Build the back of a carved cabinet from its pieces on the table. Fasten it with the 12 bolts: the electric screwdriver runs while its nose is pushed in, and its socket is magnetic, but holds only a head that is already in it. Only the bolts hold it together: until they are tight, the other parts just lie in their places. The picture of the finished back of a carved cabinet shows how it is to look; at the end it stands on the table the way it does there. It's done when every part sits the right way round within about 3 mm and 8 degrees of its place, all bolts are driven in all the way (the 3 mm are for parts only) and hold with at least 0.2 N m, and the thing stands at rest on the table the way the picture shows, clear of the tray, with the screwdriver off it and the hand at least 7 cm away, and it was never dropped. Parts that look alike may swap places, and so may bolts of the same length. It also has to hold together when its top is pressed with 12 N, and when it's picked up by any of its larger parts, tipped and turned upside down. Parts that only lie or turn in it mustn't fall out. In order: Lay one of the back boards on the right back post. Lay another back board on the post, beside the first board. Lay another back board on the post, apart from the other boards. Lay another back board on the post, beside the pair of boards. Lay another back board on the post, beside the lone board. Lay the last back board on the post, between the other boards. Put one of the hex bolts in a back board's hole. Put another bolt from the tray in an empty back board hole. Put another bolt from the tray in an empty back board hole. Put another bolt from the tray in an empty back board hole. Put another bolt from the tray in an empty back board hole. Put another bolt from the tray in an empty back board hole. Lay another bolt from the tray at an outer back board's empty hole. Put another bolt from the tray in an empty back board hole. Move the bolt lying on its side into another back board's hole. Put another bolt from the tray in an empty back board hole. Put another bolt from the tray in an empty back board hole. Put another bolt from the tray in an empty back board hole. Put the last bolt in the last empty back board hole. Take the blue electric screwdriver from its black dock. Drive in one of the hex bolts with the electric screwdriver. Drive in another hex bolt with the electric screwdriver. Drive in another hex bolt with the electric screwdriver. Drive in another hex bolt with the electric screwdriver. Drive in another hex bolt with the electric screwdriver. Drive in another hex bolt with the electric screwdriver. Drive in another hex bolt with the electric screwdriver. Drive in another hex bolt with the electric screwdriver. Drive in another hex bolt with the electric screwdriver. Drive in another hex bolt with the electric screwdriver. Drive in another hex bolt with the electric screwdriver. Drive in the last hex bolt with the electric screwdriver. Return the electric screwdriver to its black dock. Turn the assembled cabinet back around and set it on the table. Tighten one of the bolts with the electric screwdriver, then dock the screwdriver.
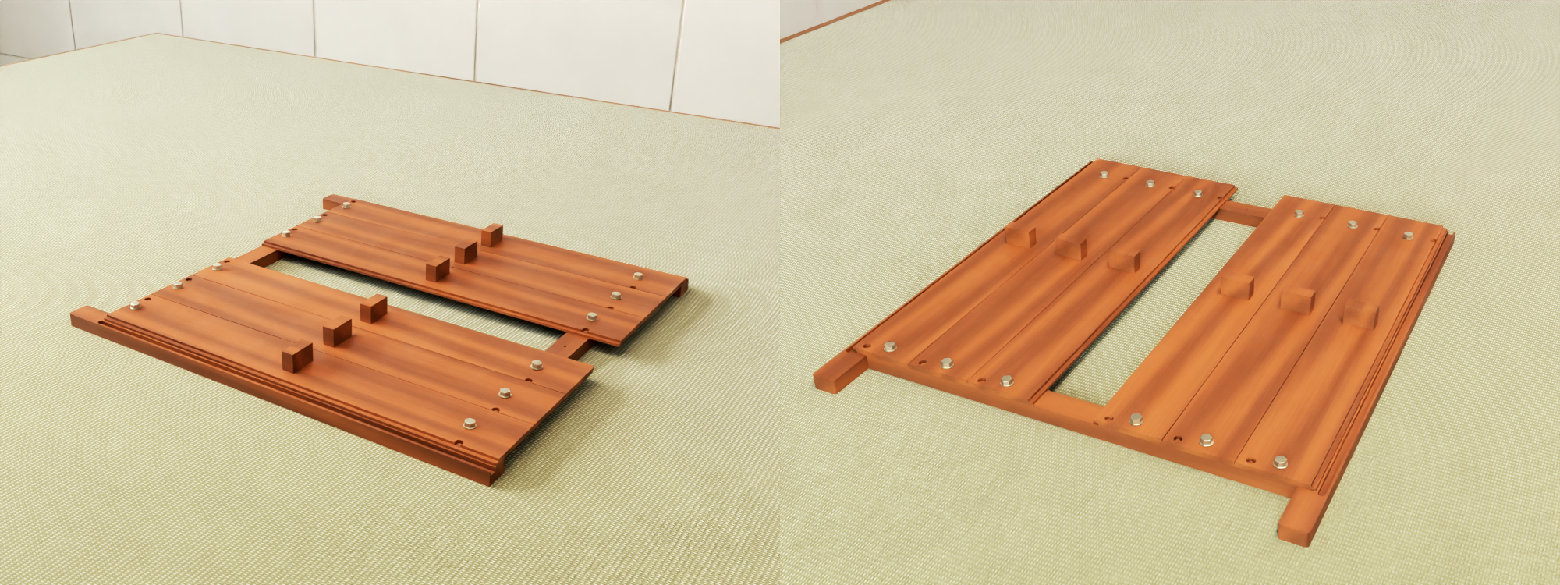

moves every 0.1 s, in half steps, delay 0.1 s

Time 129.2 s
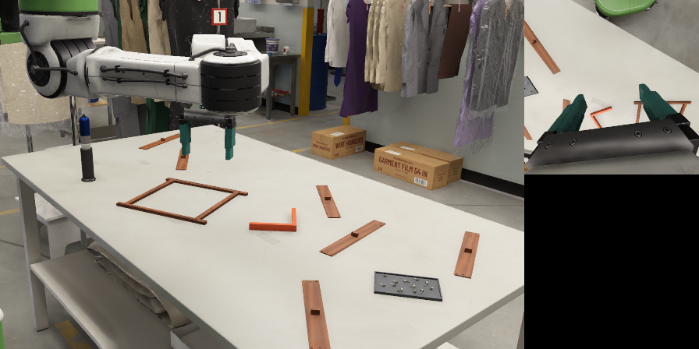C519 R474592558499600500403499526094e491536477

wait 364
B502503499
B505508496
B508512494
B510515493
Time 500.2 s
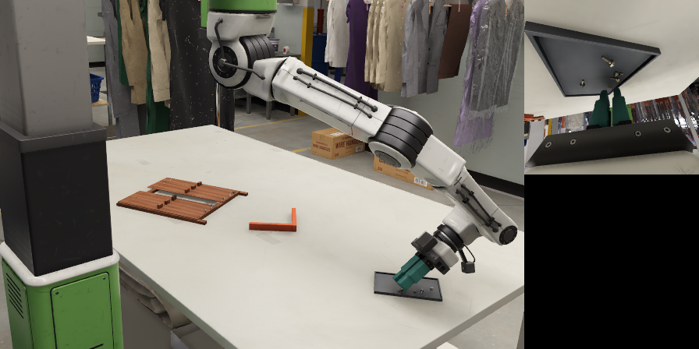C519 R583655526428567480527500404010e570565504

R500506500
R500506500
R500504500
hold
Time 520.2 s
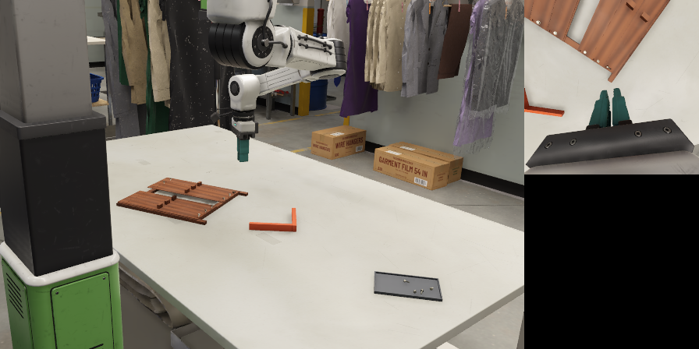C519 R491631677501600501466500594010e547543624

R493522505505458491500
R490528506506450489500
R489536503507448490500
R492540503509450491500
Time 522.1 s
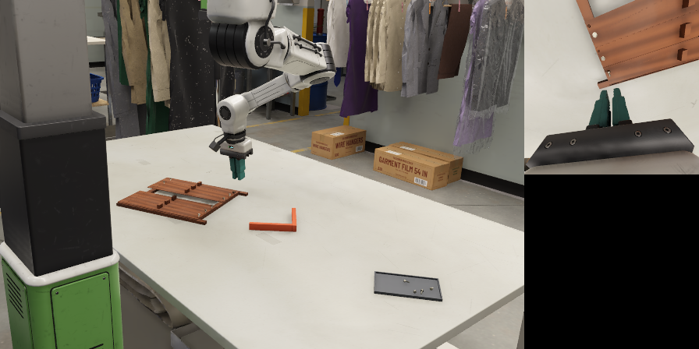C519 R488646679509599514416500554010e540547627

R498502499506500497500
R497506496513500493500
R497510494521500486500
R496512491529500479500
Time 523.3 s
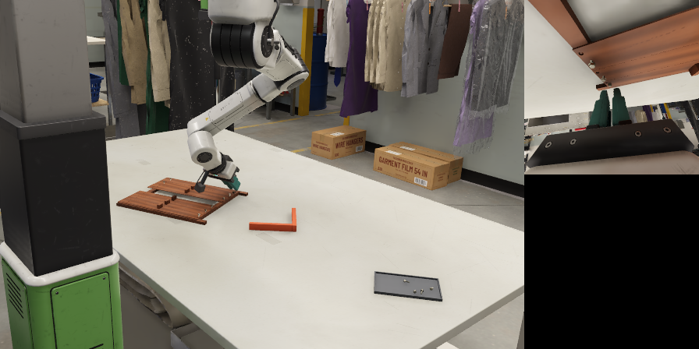C519 R486652675539569561416500554010e522552634

R501506498
R500506500
R500506500
R500506500
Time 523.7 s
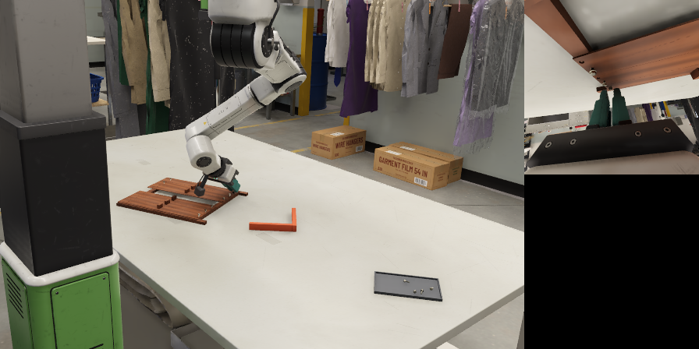C519 R486654675540567562416499554010e520554634

R500506500
R500504500
Re503508495
hold
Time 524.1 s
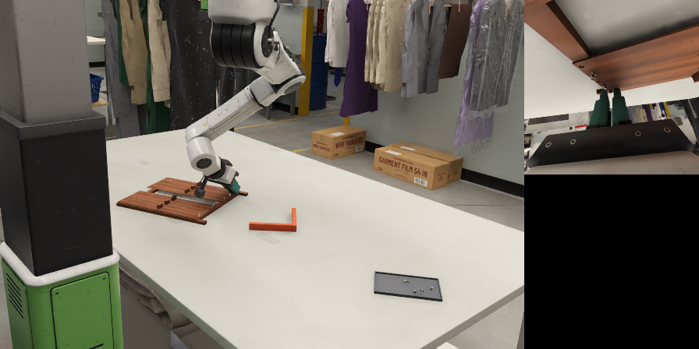C519 R486655675540567562416500554010e520555634

hold
hold
hold
hold
hold
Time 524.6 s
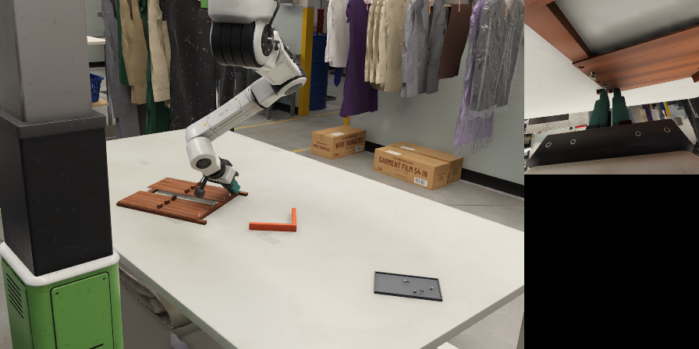C519 R486655675540567562416500554010e520555633

hold
hold
hold
R500500500500500500490
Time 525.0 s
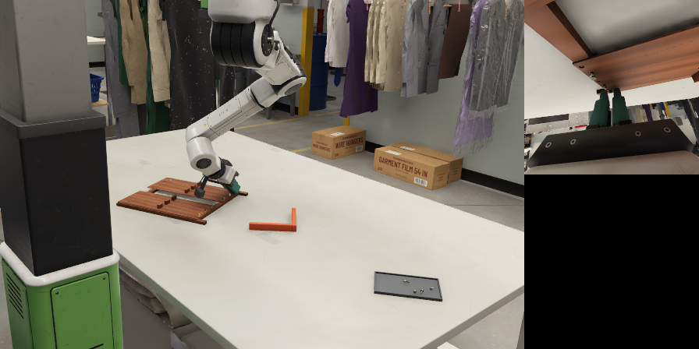C519 R486655675540567562416500554010e520555633

hold
hold
hold
hold
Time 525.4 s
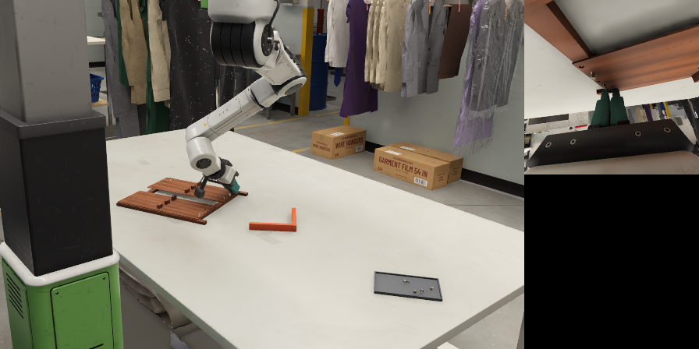C519 R486655675540567562416500554006e520555633

hold
hold
hold
hold
hold
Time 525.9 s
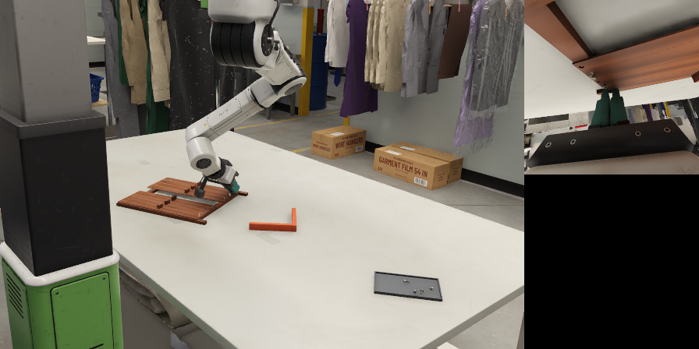C519 R486655675540567562416500554006e520555633

hold
hold
hold
hold
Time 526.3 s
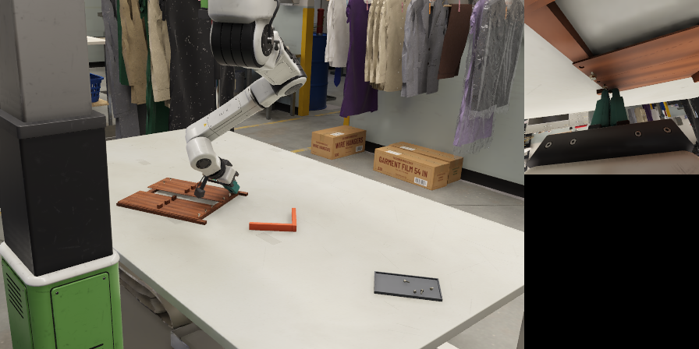C519 R486655675540567562416500554006e520555633

R500496500
R501488498
R500478500494502503500
R497472501486502511500
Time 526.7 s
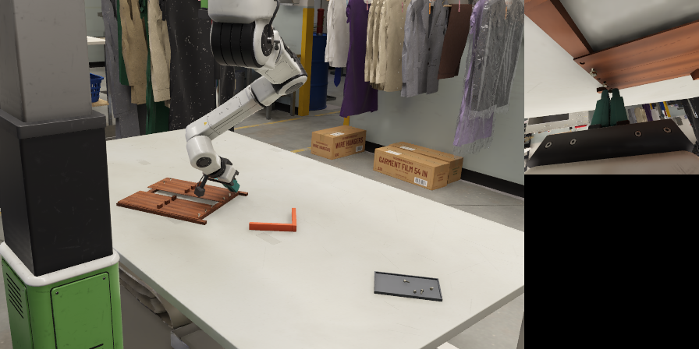C519 R486653675539568562416500554006e521554634

R491470500475504518500
R485470499465508525500
R474474498455512531500
R462476496451516538500
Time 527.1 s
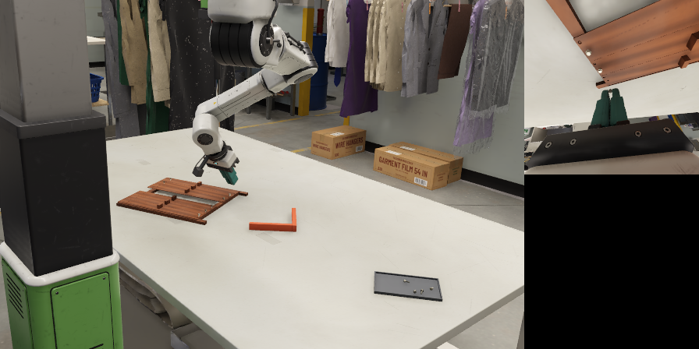C519 R483647675531584544419500558006e528547633

R445478494454524541500
R430482491459530540500
R414488492465536538500
R402490490470542536500
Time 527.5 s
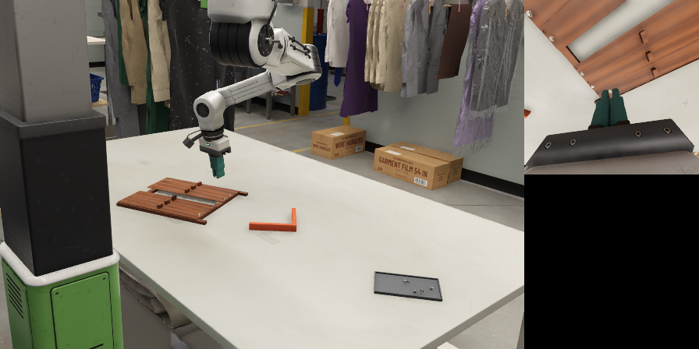C519 R470643673509599510432499573006e531548631

R396494489476544533500
R392498487483546527500
R392506487488548523500
R392512487493548519500
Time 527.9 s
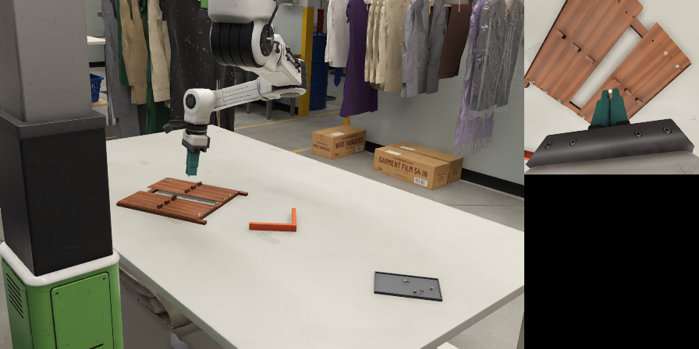C519 R445642671484599494464500593006e520559632

R394520488496546516500
R399526490499544511500e443536497
R415532490501538507500
R434532493502528505500
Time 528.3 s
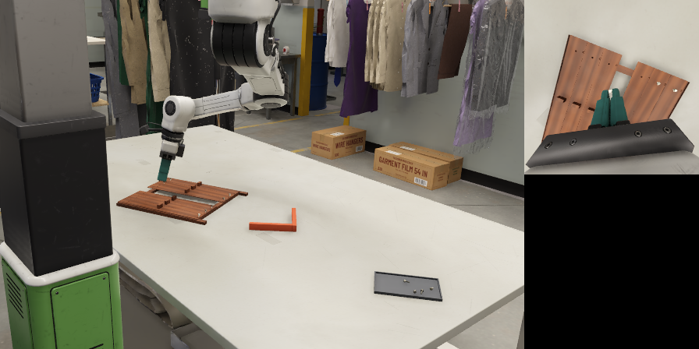C519 R424648668475597498496501600006e508566632

R457524496501518503500
R477516497502510501500
R492508498502504501500
hold
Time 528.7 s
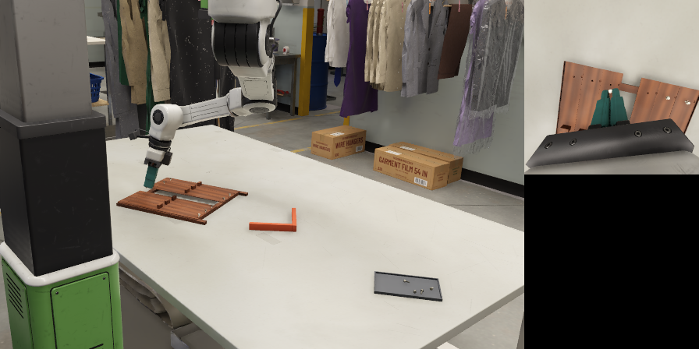C519 R417652667473596502505500600006e503569631

hold
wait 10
R498502499
R496504500
R493506501
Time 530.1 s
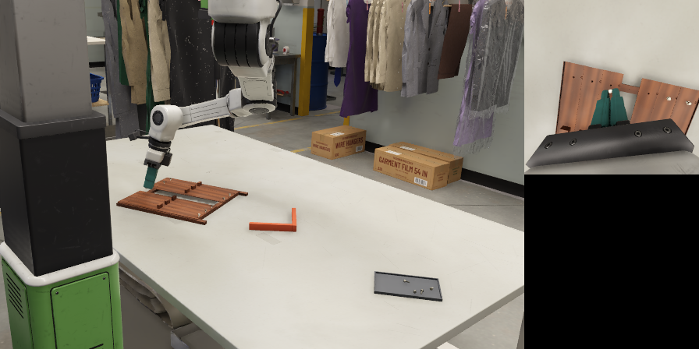C519 R417652667473596501505500600006e502569631

R491508500
R491510500
R493510501
R495506502
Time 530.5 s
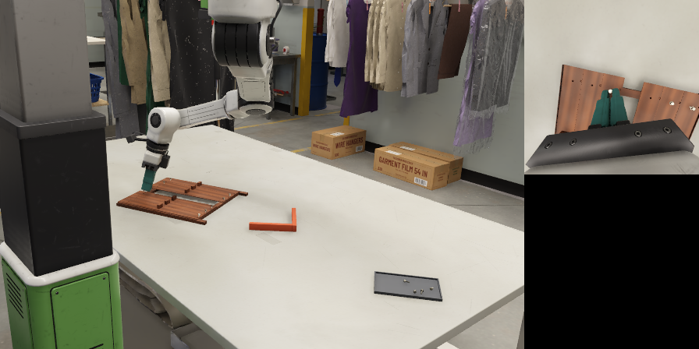C519 R415654668474596501505500600006e500570631

R497504501
R500502500
R503502499
R503502499
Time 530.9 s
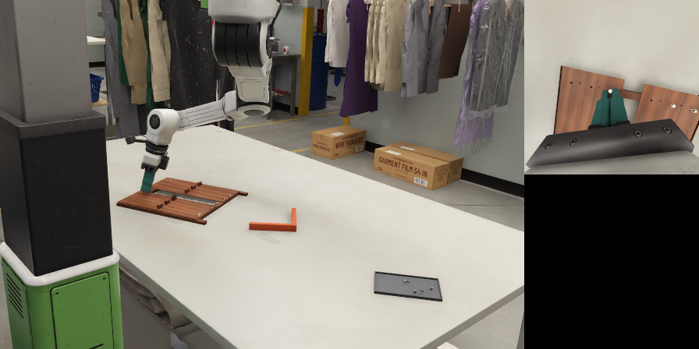C519 R415655668473596501505500600006e499570631

R501502498
hold
R500502500
R500502500
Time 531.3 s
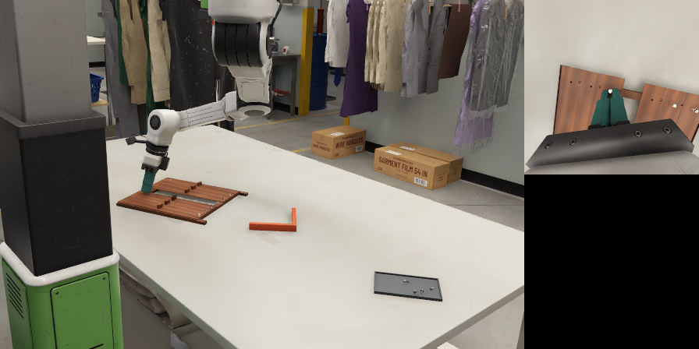C519 R415656668473596502505500600006e500570631

hold
R501502498
hold
R500502500
R500502500
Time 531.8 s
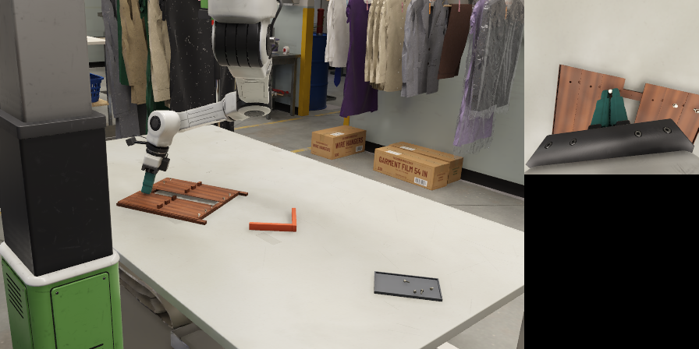C519 R415656668473596502505500600006e500571630

R498502499
hold
hold
hold
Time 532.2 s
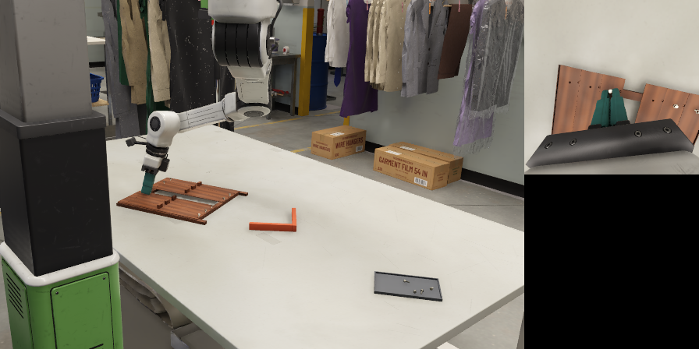C519 R415657668474596501505500600006e499571630

hold
hold
hold
hold
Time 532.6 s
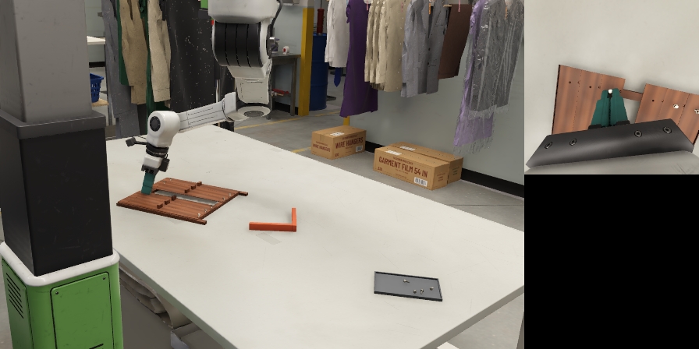C519 R415657668474596501505500600006e499571630

hold
hold
R500500500
hold
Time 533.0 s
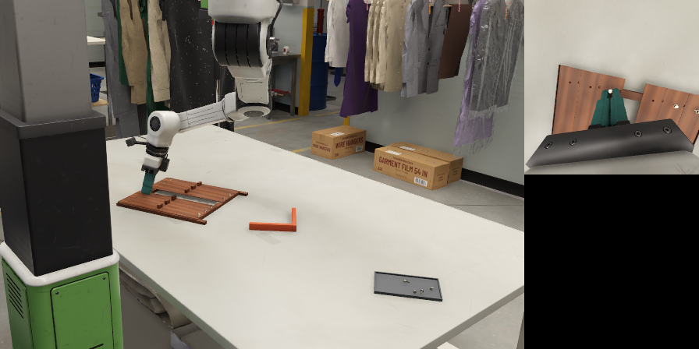C519 R415657668474596501505500600006e499571630

hold
hold
hold
hold
